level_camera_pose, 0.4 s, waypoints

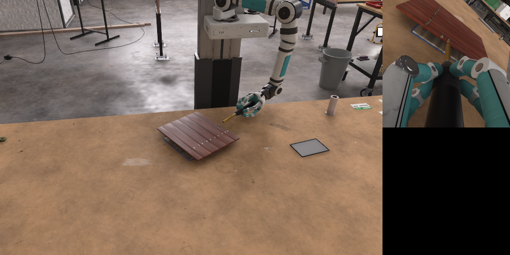R 262 803 1346, -77 20 -61, -54 30 78, 27, tips 0 -21 146, 20 -7 147, 13 18 146, -12 18 147, -21 -6 146. Base. Camera 864, 0 56 83, 100 0 0
R565701586423520439446530578027t500500500i500500500m500500500r500500500l500500500 B500500500

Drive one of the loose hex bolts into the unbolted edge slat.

R563701584423520439446530578013t500522487i468510477m479472475r521472474l531514476
